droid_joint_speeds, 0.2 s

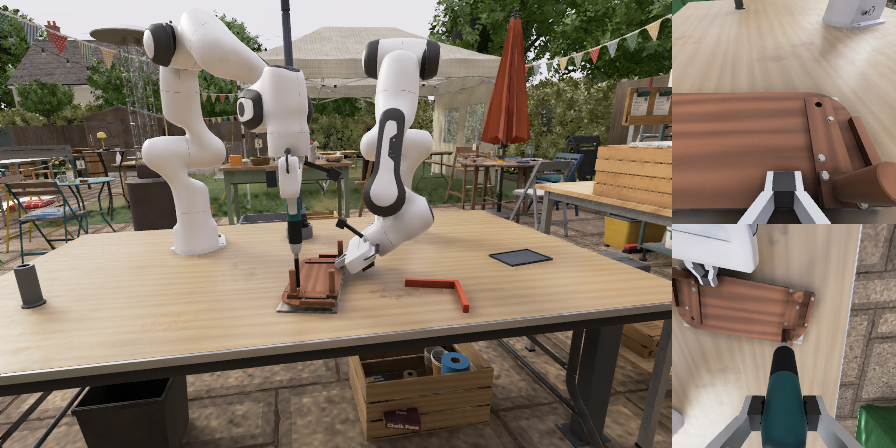R joints 25 13 10 118 -3 49 -49, 539 -26 230, 0 1 -100, 100 -7 0, 31. L joints 11 28 9 142 88 54 13, 394 94 34, -21 -83 -52, -97 24 -1, 0. Camera 1301 -38 380, -96 13 -25, 14 99 -3

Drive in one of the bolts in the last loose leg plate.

[0.00, -0.02, 0.00, 0.03, 0.00, -0.01, 0.00, 0.73, 0.00, 0.00, 0.00, 0.00, 0.00, 0.00, 0.00, 1.00]
